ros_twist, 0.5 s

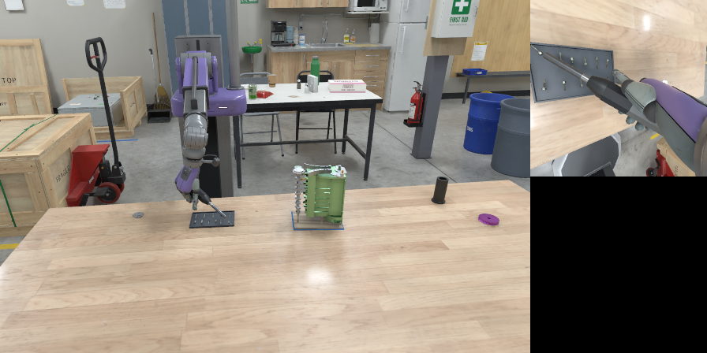R 645 24 54, -53 26 -81, 50 -68 -54, 0, tips 65 96 79, 21 47 91, 5 38 85, -11 35 81, -28 42 76. Base. Camera 1829 171 659, -91 7 -42, 8 100 -1

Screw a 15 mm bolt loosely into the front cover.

twist: {linear: {x: 0.001, y: 0.001, z: -0.016}, angular: {x: 0.01, y: 0.00, z: -0.02}}
gripper: {position: 0.000}
thumb: {thumb_x: 0.000, thumb_y: 0.000, thumb_z: 0.000}
index: {index_x: 0.000, index_y: 0.000, index_z: 0.000}
middle: {middle_x: 0.000, middle_y: 0.000, middle_z: 0.000}
ring: {ring_x: 0.000, ring_y: 0.000, ring_z: 0.000}
little: {little_x: 0.000, little_y: 0.000, little_z: 0.000}
cmd_vel: {linear: {x: 0.000, y: 0.000}, angular: {z: 0.000}}
